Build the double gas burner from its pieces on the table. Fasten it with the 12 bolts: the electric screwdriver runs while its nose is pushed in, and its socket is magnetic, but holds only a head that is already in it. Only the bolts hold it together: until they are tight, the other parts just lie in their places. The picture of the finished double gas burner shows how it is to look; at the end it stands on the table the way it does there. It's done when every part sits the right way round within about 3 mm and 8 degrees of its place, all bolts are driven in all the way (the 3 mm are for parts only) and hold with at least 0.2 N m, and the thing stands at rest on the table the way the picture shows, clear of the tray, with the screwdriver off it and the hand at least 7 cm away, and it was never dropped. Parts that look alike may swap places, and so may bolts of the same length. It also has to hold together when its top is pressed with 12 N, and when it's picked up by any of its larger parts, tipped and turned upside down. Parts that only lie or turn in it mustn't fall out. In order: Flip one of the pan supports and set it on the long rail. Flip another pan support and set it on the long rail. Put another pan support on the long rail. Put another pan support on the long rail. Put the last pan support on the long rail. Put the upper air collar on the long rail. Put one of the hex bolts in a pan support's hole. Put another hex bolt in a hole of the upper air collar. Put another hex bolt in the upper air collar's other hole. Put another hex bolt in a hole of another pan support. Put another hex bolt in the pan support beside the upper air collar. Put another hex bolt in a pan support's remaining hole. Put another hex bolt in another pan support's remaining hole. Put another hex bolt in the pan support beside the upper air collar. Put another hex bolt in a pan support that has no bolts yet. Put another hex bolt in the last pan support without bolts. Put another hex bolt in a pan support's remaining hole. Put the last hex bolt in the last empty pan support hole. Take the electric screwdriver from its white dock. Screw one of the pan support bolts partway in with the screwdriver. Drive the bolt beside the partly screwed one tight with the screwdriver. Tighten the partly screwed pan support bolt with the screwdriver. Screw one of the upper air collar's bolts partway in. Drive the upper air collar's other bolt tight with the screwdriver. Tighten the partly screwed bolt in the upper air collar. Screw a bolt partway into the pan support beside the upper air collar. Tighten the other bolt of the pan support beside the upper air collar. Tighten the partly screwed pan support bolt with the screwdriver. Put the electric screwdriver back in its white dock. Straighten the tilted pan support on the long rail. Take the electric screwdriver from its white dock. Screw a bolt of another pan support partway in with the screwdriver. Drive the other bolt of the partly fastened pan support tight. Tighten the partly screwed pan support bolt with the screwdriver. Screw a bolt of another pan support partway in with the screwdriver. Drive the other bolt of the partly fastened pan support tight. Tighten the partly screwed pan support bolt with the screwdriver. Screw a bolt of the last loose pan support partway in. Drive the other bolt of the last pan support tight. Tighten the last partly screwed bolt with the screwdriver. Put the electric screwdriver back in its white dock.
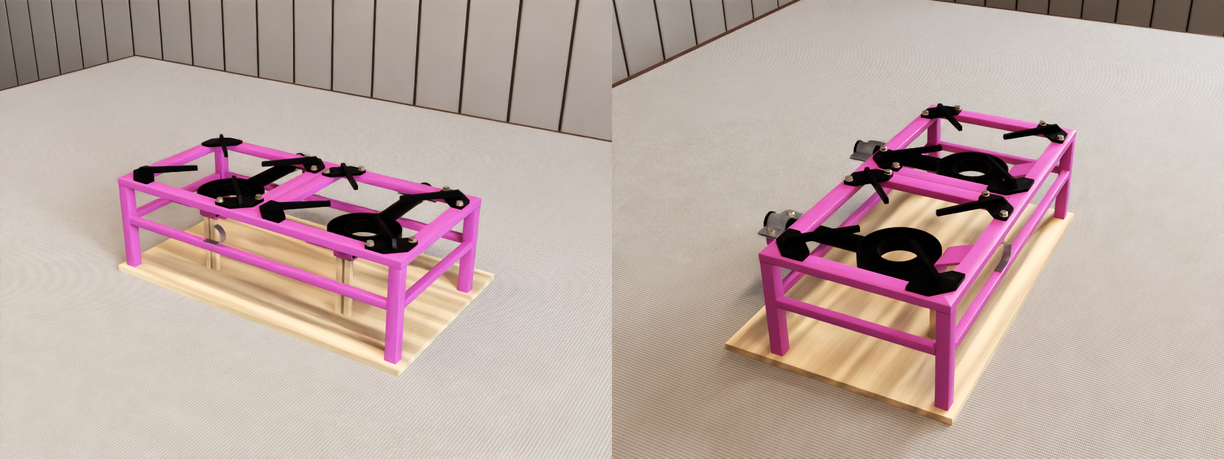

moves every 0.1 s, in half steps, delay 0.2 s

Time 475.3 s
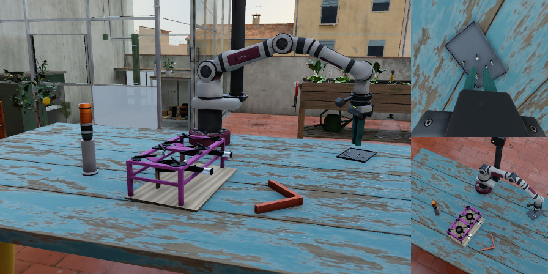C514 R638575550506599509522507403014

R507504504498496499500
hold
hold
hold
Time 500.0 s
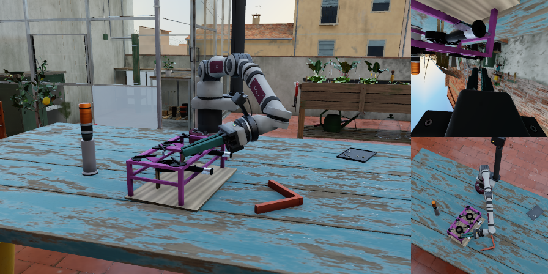C514 R489553447408528472530503405006

R482502495
R486504496
R489508497
R491512498
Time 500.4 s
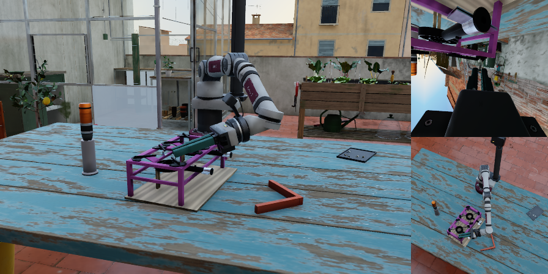C514 R484553446408528472530503405006

R496512499
hold
hold
hold
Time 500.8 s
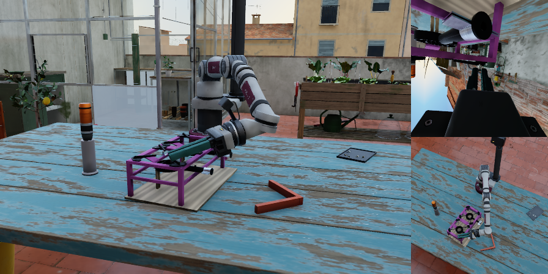C514 R482555445408528472530503405006

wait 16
R499502498
R499506498
hold
hold
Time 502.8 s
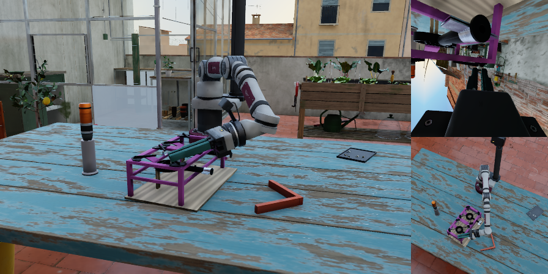C514 R482556445408528472530503405006

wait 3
R500502500
R500506500
hold
hold
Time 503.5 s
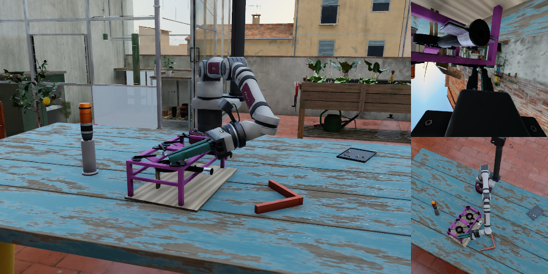C514 R482556445408528472530503405006

hold
hold
hold
hold
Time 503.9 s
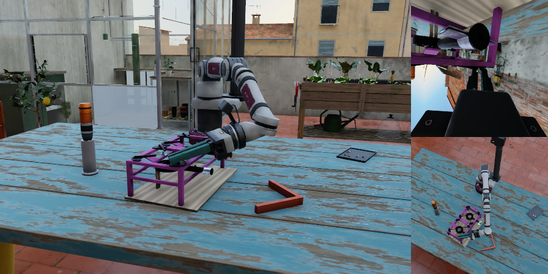C514 R482557445408528472530503405006

hold
hold
hold
hold
hold
